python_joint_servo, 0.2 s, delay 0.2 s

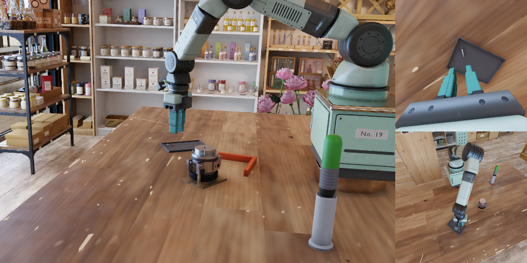R joints -3 62 -30 88 -137 -39 -20, 527 -187 72, 3 -2 -100, -45 -89 0, 24. Camera 312 1167 430, 10 -96 -26, -99 -11 3
arm.servo_j([-0.050, 1.090, -0.521, 1.533, -2.394, -0.689, -0.353])
arm.gripper.move(0.024)

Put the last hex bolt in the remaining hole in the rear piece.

arm.servo_j([0.029, 1.220, -0.502, 1.331, -2.436, -0.772, -0.315])
